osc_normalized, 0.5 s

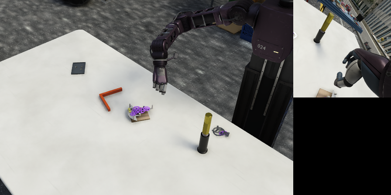R 414 -336 212, 3 -5 -100, 73 68 -1, 18, tips 14 18 90, 14 61 91, 5 37 62, -8 34 55, -18 33 50. Base. Camera 1343 287 1164, -59 -45 -66, -61 79 1

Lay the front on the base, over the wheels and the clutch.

[-0.074, 0.533, 0.387, 0.040, -0.015, 0.179, 0.99, 0.008, 0.091, -0.023, 0.012, -0.091, -0.033, 0.000, 0.000, -0.020, 0.000, -0.001, -0.019, 0.006, 0.000, -0.014, 0.000, 0.000, 0.000]
